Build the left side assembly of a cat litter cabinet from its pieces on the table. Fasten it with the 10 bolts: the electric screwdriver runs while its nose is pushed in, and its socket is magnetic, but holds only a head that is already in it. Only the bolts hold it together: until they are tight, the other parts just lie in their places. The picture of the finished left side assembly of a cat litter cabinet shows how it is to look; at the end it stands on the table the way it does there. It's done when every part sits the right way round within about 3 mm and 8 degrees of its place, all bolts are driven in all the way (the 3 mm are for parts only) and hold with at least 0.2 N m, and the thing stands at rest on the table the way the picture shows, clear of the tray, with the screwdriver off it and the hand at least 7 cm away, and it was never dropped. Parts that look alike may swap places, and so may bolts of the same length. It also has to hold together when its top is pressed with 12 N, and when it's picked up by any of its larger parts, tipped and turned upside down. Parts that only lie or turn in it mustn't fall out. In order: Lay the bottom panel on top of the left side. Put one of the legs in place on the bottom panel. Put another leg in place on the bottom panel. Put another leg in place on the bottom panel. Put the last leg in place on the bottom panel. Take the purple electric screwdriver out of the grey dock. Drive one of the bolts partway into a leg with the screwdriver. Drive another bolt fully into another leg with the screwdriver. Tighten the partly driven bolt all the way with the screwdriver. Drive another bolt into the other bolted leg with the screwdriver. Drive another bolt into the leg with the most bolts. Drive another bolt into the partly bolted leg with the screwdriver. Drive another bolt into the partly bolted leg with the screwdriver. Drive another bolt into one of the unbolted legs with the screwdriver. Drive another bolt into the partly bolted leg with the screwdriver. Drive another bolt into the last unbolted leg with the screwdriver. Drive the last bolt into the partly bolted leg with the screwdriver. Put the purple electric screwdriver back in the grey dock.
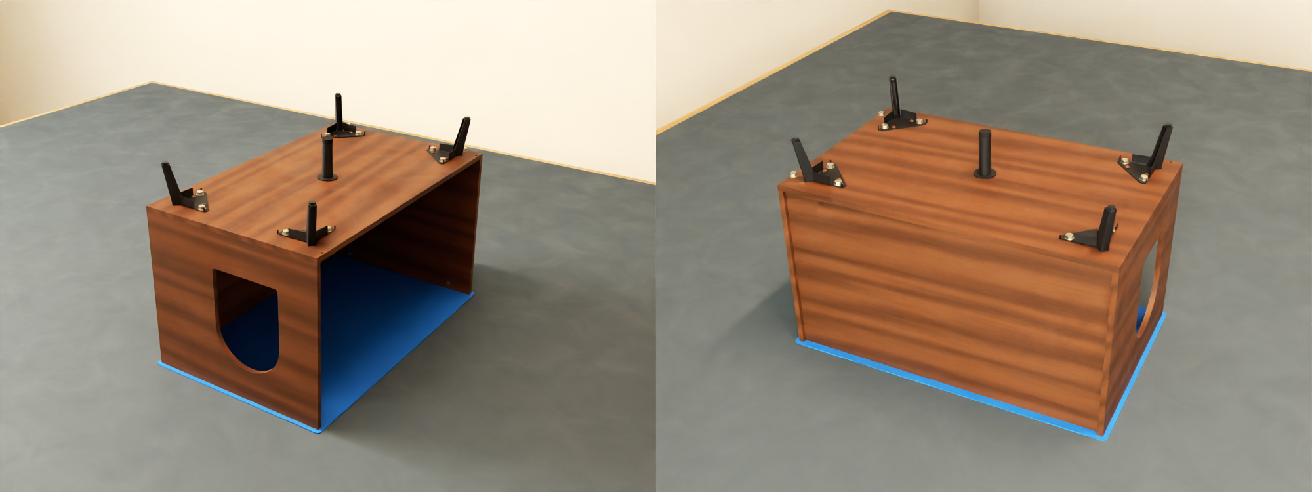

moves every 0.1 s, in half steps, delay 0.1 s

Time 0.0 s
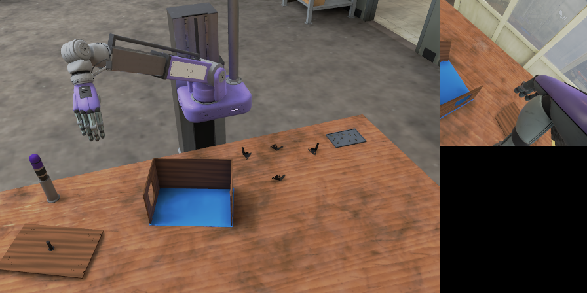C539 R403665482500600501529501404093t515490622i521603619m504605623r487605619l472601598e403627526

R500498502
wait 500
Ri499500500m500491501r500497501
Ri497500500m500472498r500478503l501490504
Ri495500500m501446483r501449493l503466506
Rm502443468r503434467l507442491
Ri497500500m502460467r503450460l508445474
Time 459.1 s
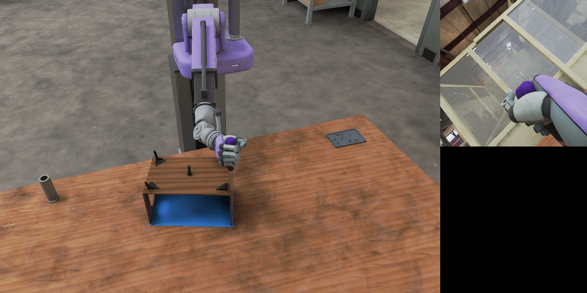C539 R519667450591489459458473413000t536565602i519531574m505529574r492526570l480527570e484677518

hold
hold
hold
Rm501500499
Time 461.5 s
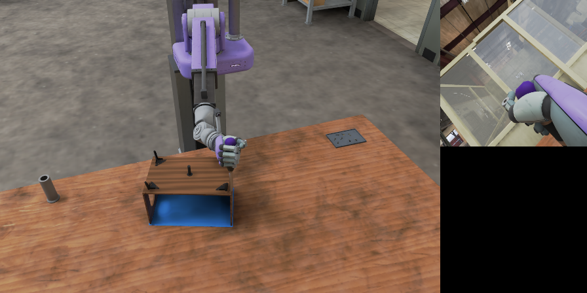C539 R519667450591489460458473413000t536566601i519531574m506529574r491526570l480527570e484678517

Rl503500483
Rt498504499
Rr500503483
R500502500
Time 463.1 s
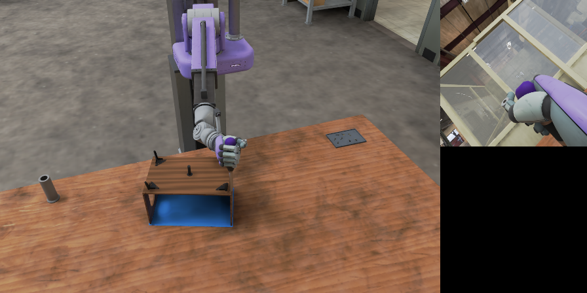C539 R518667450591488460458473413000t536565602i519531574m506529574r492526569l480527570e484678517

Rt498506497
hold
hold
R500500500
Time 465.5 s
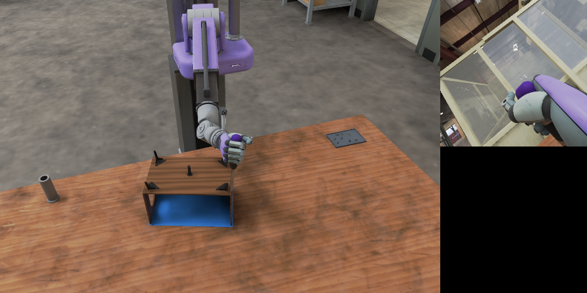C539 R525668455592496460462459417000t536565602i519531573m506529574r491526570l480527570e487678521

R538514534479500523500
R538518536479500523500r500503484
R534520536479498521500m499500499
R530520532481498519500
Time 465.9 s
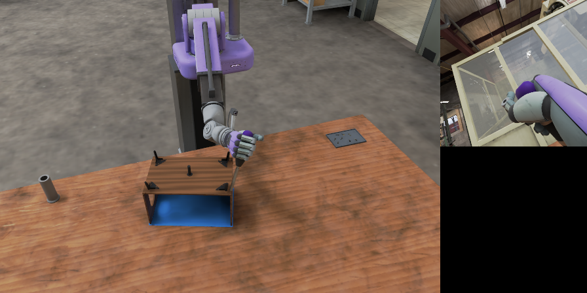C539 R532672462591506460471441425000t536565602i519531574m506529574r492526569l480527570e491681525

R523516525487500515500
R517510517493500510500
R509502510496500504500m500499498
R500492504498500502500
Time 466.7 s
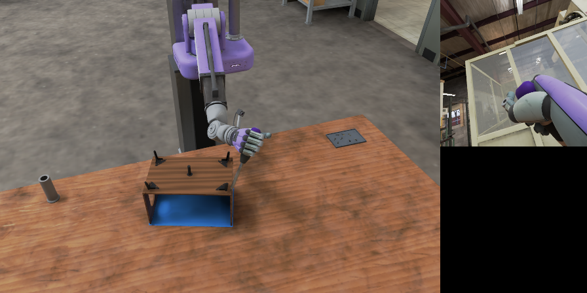C539 R536673465591511459476432430000t536565602i519531574m505529574r492526569l480527570e493682527

R498496502m501500499
hold
hold
hold
Rl502500483
Rm500500499
hold
Rl503500483
hold
hold
Ri501499487
Rm499500499
hold
hold
hold
Rl504500483
hold
hold
Rm501500499
Rl503500483
hold
Rr500503484
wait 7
Rm499500499
hold
hold
hold
hold
hold
hold
Rm501501499
hold
hold
Rm500500499
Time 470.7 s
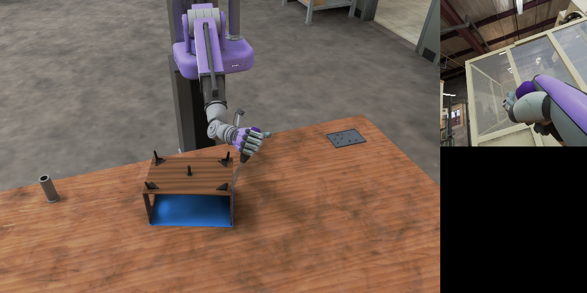C539 R536673465591510459476433430000t536565602i519531574m506529574r492526570l480527570e493681527

hold
hold
hold
hold
Rl502500483
Rm500499499
Rt498506496
Rl503500483
hold
hold
hold
hold
Rl503500483
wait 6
Rt498506497m500500498l504500483
hold
hold
hold
hold
Rl503500483
hold
hold
hold
hold
hold
Rm500501499
hold
hold
Rl503500483
hold
Rm500500499
hold
hold
Rm500499499
hold
hold
hold
hold
hold
Rt497506496
hold
Ri500499487
hold
hold
Rt498506497
Ri501499487
hold
hold
hold
Rm499500499
hold
Rr499503484
hold
hold
Rm501501498
hold
Rr500503484
hold
Rm500500499
hold
hold
hold
hold
Rt498506496m500499499
hold
hold
Ri502499487
hold
hold
hold
Rt498505497i501499487
hold
Rr500503484
hold
R500488502
R502474504m500500499
R504460508
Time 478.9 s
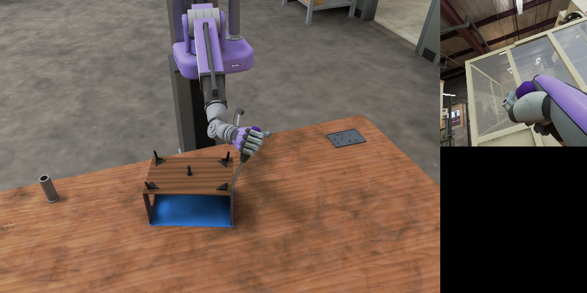C539 R537671465591510459476433430000t536565602i519531574m505529574r492526570l480527570e493680527

R507450512
R503450514500496500500i500499487
R497456514502490498500
R491470519506482498500m501501499
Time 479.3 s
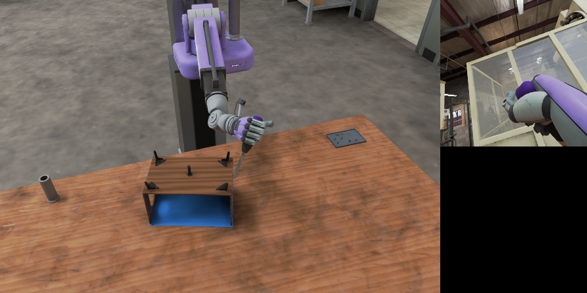C539 R538662468592510462478433429000t536565602i519531574m505529574r492526569l480527570e493672529

R487480523510474495500
R483488527514468495500
R484494529516466497500
R482496529516466497500
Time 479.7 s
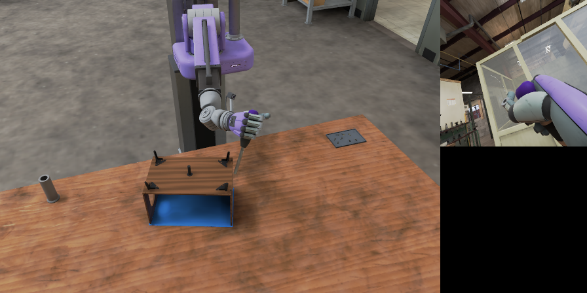C539 R535659473598509483491441420000t536565602i519531574m506529574r492526570l480527570e486669527

R482496529516466497500m500500499
R482494529514466499500i501499487
R480494529514466499500m499500499
R478492529512464499500
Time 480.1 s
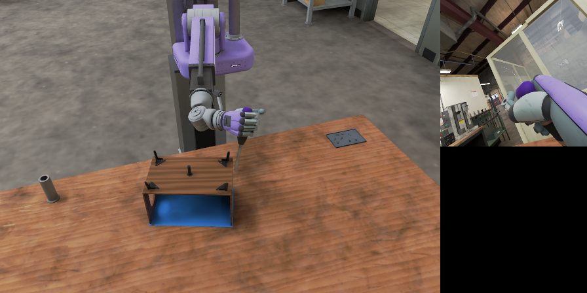C539 R532659480599507507510450414000t536565602i519531574m506529574r492526569l480527570e479667524

R477492527512464499500
R478492529512464497500
R478494531514464497500m500499498
R478494529514464499500
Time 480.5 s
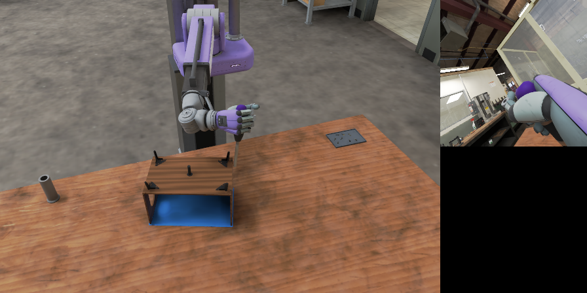C539 R527658487595503532530458414000t536565602i519531574m505529574r492526569l480527570e473667519

R482494529514464499500
R484492529514466497500
R486492529514466497500m500500499
R483494527512464497500
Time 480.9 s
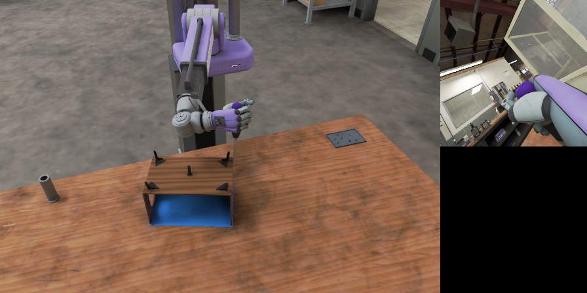C539 R523657493585497553549467420000t536565602i519531573m505529574r492526569l480527570e470667513

R483496525512464497500
R483500525512468497500
R485506525510472499500
R485518521506480500500
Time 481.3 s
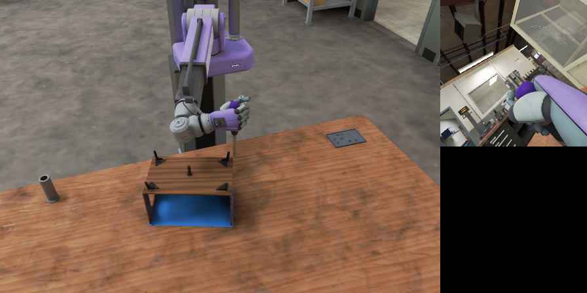C539 R520657499571490570566473430000t536565601i519531573m505529574r492526569l480527570e469669508

R487528517502488500500
R491530513
R494524508
R496512506m501500499
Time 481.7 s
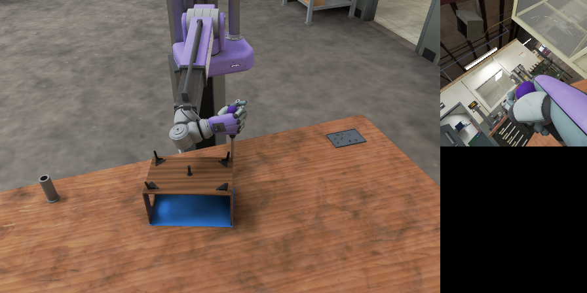C539 R518663501567488573569474433000t536565601i519531573m505529574r492526569l480527570e468675508

hold
R500498502498498502500
hold
hold
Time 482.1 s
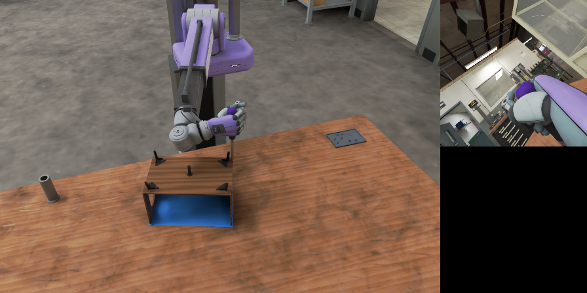C539 R518664502566489574570474433000t536565601i519531573m506529574r492526569l480527570e468675508

R498496502498500500500m500500499
hold
hold
hold
Rm499500499
hold
hold
hold
hold
hold
hold
Rm501500499
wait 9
Rm499500499
Rr500503485
hold
hold
hold
hold
hold
Rm501500499
hold
hold
hold
hold
hold
hold
R498500504
hold
R496500504
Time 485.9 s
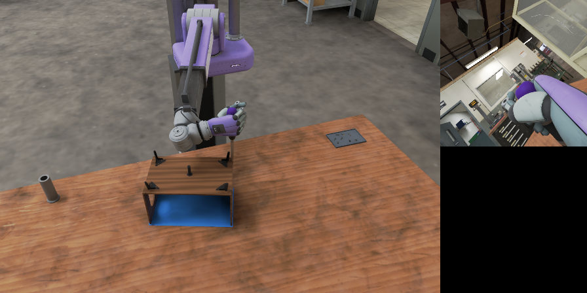C539 R517664502566489574570473433000t536565601i519531573m506529574r492526570l480527570e468675508

R496500504
R496500504
R496500504m499500499
hold
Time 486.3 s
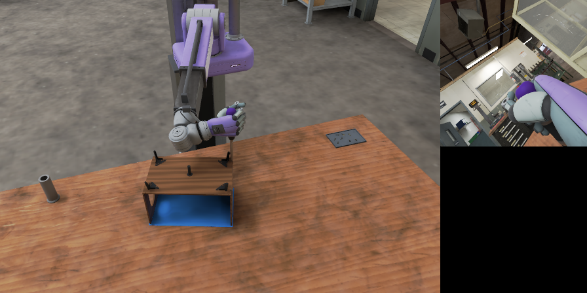C539 R517665502566489574570473433000t536565601i519531573m506529574r492526570l480527570e467676508

hold
hold
R498498502
hold
Rm501500499
R498498502
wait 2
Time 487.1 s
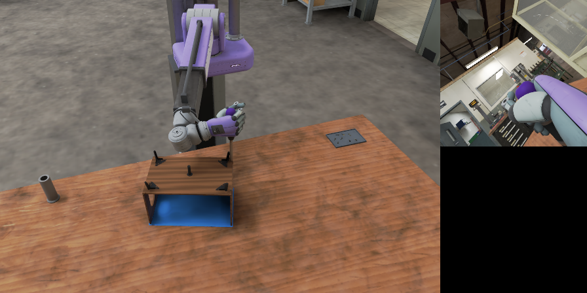C539 R516665502566489574570473433000t536565601i519531573m506529574r492526570l480527570e467676508

hold
hold
hold
hold
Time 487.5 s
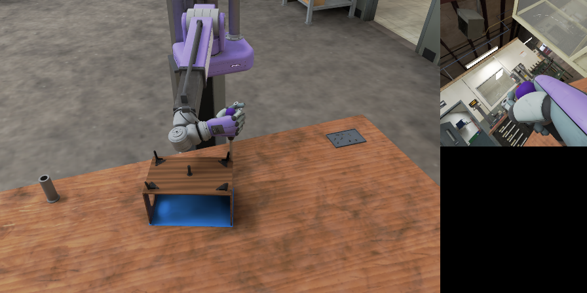C539 R516665502566489574570473433000t536565601i519531573m506529574r492526570l480527570e467676508

hold
hold
hold
Rr499503485
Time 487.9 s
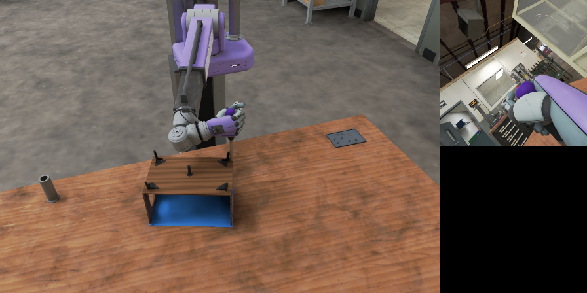C539 R516665502566489574570473433000t536565601i519531573m506529574r492526570l480527570e467676508

Rm499500499
hold
hold
hold
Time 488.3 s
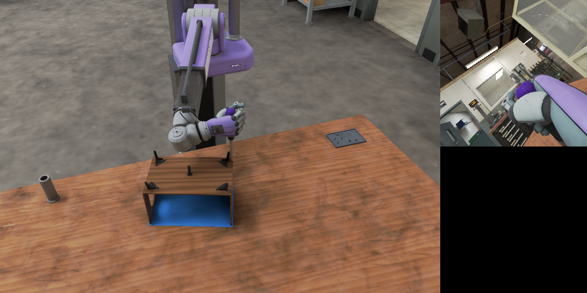C539 R516665502566489574570473433000t536565602i519531573m505529574r491526570l480527570e467676508

hold
hold
Rm501500499
hold
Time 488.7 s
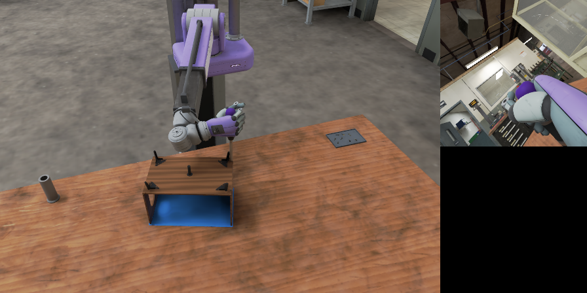C539 R516665502566489574570473433000t536565602i519531573m505529574r491526570l480527570e467676508

Rr500503484
hold
hold
hold
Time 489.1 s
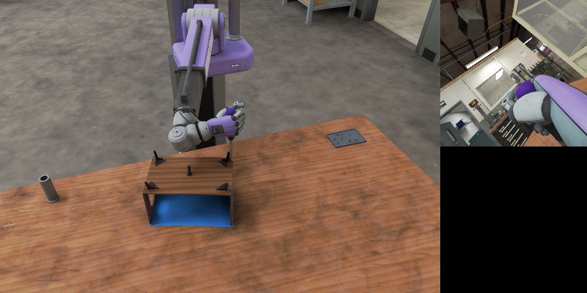C539 R516665502566489574570473433000t536565601i519531573m506529574r492526569l480527570e467676508

hold
hold
hold
hold
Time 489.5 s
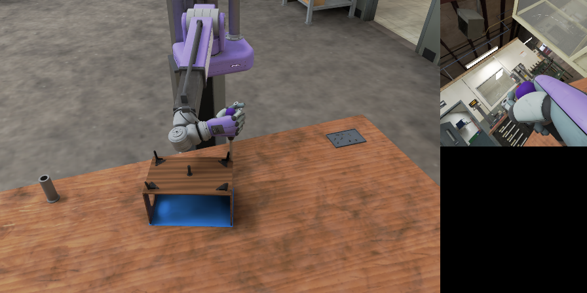C539 R516665502566489574570473433000t536565601i519531573m506529574r492526569l480527570e467676508

hold
hold
hold
hold
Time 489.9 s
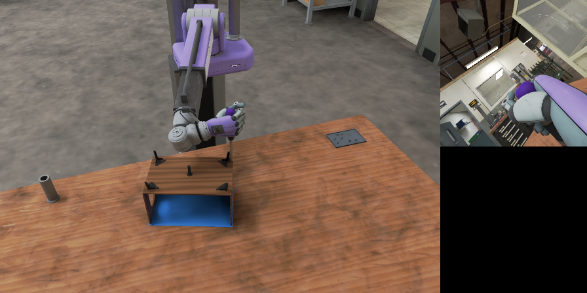C539 R516665502566489574570473433000t536565601i519531573m506529574r492526569l480527570e467676508

Rm499500499
hold
hold
hold
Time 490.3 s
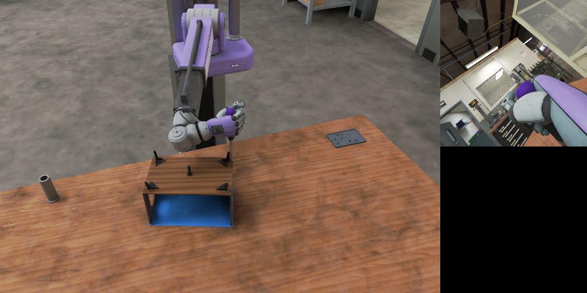C539 R516665502566489574570473433000t536565601i519531573m505529574r492526569l480527570e467676508

hold
hold
Rm501500499
hold
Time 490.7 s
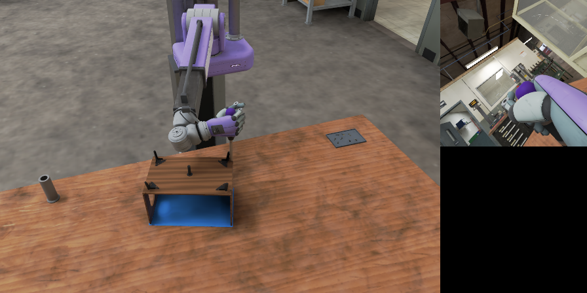C539 R516665502566489574570473433000t536565601i519531573m505529574r492526569l480527570e467676508

hold
hold
Rr500503484
hold
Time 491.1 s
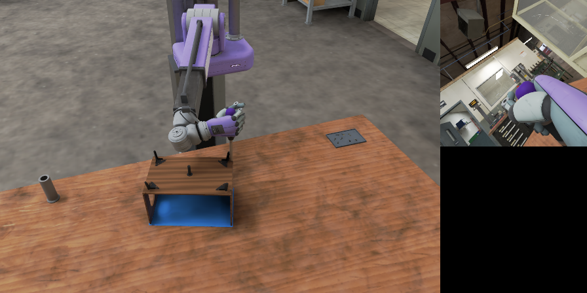C539 R516665502566489574570473433000t536565601i519531573m506529574r492526569l480527570e467676508

hold
hold
hold
hold
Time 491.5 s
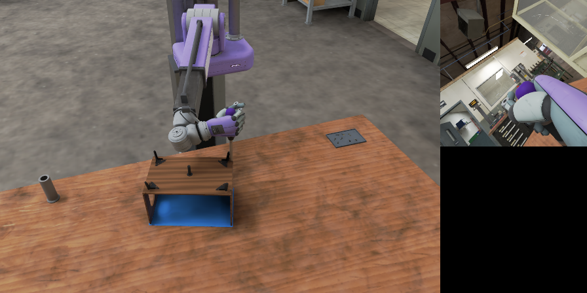C539 R516665502566489574570473433000t536565601i519531573m506529574r492526569l480527570e467676508

R500498502
R502498502
hold
R502498502
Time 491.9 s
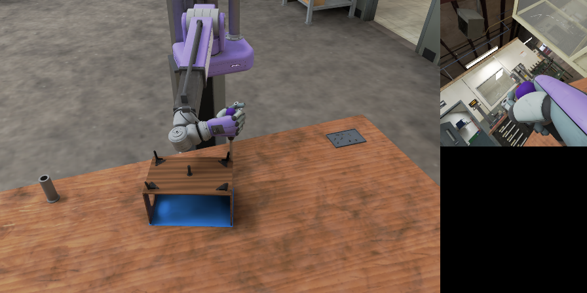C539 R517665502566489574570473433000t536565601i519531573m506529574r492526569l480527570e467676508

R502498502m499500498
R502498500
R502498500
R500498502i501499488
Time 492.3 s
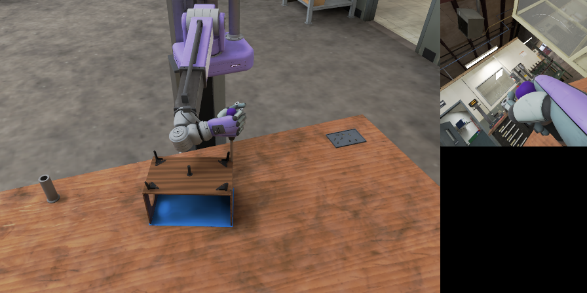C539 R517665502566489574570473433000t536565601i519531573m505529574r492526569l480527570e468676508

R496498502
hold
R498496502m501500499
hold
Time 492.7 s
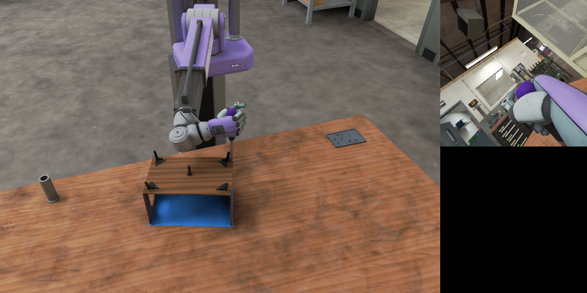C539 R517665502566489574570473433000t536565601i519531574m505529574r492526569l480527570e468676508

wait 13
Rm499499499
hold
hold
hold
hold
hold
Rm501500499
hold
hold
hold
Rm500501499
hold
hold
hold
Ri500499487
hold
hold
hold
hold
Rm500500499
hold
hold
Rm500499498
Ri501499487
hold
hold
R498498502m500500499
R498500502
hold
R500500502498502500500
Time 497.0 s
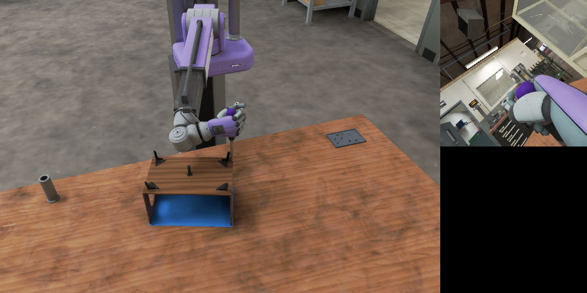C539 R517665502566489574570473433000t536565602i519531573m506529574r492526569l480527570e468676508

R500500502498506500500
R502500500498508502500
R502500500500508500500
R502500498500510500500
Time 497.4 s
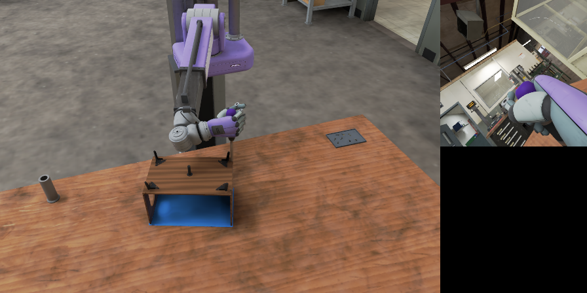C539 R517666502569489571567473431000t536565602i519531573m506529574r492526570l480527570e467676510

R500500498500510500500
R502500498500510500500
R502500498500510500500
R500498498500510500500i501499488
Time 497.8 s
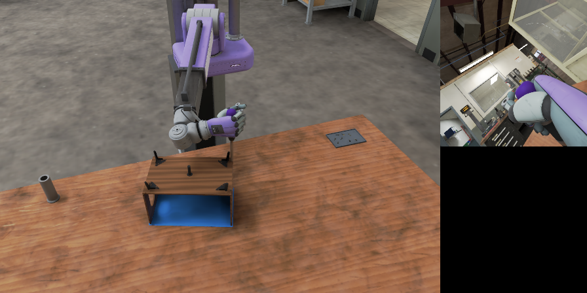C539 R518666501574489566562473426000t536565602i519531573m506529574r492526569l480527570e467676513

R500500498500510500500
R500500498500510500500
R500498498500510500500
R500498498500508500500
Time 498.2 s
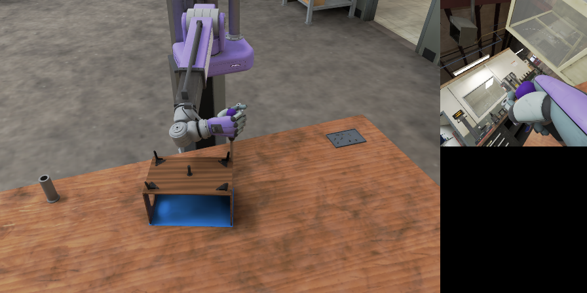C539 R519666501578489561557473422000t536565602i519531574m506529574r492526570l480527570e467676516

R500500498500506500500
hold
hold
hold
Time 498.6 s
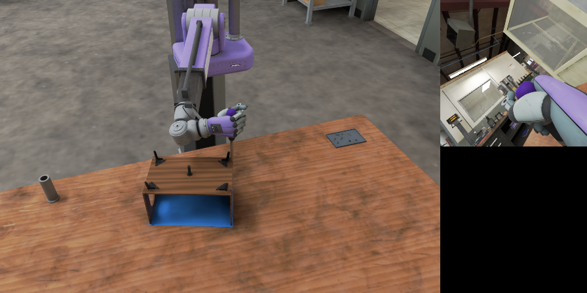C539 R519666500581489558554473420000t536565602i519531574m506529574r492526570l480527570e467676517

Rm500501499
hold
hold
hold
